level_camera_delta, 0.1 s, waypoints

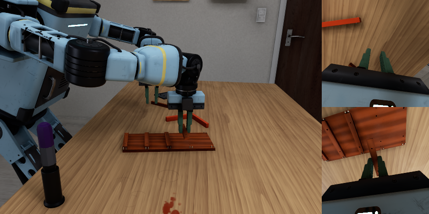R 80 348 807, 0 100 -1, 100 0 6, 14. L -36 358 1138, 0 100 -1, -100 0 -6, 27. Base. Camera 431, 0 32 95, 100 -1 0

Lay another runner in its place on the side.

R500500500500500500486 L499500500499501501500 B507537500
